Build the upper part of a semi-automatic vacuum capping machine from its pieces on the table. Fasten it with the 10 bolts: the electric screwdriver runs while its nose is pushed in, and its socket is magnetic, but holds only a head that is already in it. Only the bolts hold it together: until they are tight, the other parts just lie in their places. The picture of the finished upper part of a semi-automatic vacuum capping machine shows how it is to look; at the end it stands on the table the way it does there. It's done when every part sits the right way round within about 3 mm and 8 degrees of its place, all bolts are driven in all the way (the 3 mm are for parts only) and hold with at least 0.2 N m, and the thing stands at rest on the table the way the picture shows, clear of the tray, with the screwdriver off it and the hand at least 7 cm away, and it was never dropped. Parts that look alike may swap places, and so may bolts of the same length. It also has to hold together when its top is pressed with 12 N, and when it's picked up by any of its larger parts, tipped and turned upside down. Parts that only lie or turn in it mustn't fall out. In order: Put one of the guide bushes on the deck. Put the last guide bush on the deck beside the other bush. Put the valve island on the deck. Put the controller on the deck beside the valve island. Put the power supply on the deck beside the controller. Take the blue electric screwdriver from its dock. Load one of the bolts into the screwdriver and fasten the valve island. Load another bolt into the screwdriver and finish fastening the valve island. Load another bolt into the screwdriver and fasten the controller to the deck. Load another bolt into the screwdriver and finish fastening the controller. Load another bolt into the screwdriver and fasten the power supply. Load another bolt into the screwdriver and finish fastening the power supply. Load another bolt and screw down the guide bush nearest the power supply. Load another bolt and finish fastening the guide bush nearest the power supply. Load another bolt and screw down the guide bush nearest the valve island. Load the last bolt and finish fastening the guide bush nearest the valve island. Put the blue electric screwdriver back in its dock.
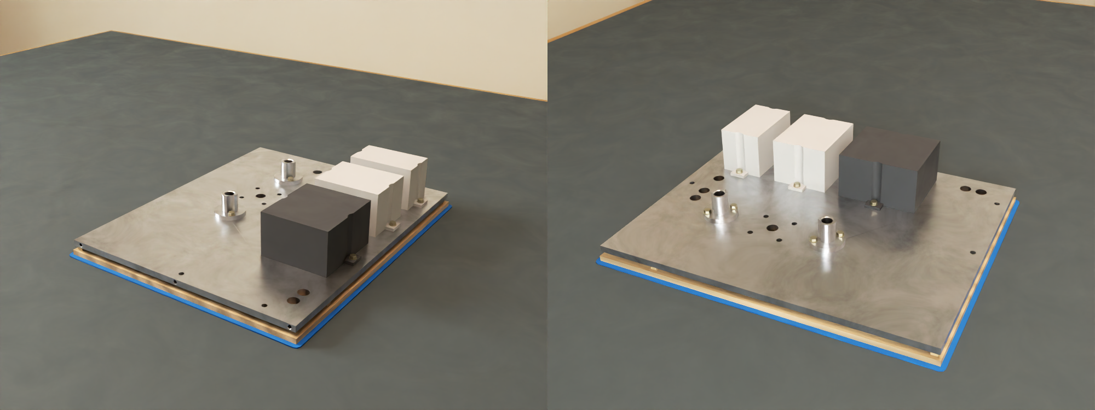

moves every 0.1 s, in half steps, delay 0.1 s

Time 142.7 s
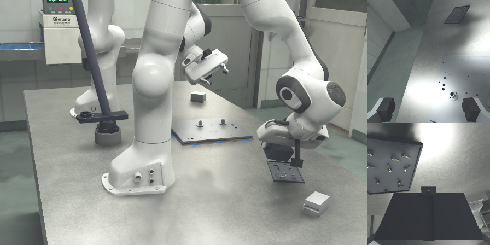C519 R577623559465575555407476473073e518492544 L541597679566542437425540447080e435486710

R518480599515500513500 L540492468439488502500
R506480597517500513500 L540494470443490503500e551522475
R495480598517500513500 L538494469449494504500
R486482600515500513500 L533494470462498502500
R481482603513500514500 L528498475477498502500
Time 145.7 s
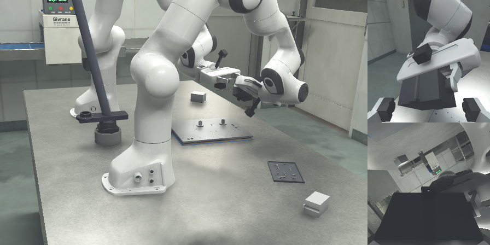C519 R563603662439518577427450454073e533506568 L556595667572505431431500428080e452493702

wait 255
L498500501
L494500507
L486500519499500504500
L480504534498498514500
L474512555496496528500
L472520571494496542500
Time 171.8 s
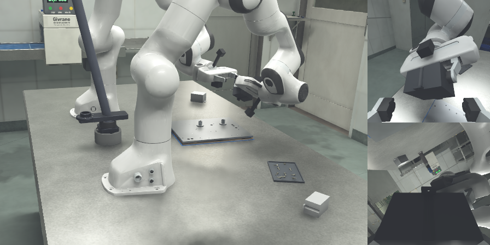C519 R563603662439518577427450454073e533506568 L552596673572510432432494427080e450492704

L474524584493492554500
L477528589491488560500
R498500499498500499500 L478528592493484562500
R495504496495500496500 L478528592495480561500
R486512490491502489500 L478526592498476560500
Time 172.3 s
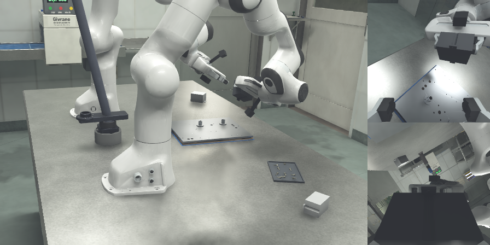C519 R562604661439519577426450454073e532506568 L545603698565544438457454422080e443488711

R473522484485502481500 L476528591498474558500
R460530478478502473500 L476528593499470556500
R453536474474500468500 L476528593501468556500
R450540471470500467500 L476528593503466555500
R450540469468500466500 L476528593504462551500
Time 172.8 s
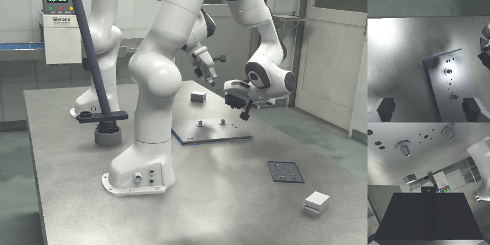C519 R553611656447544573416460463073e523499568 L539610721551571452503442418080e443488714

R449540469469498464500 L478526593507460550500
R449540469467496464500 L479526596509458548500e521510498
R449542469466498466500 L477526595512456545500
R450540469468498466500 L473528594515454542500
R450540469467496468500 L474526592516452540500
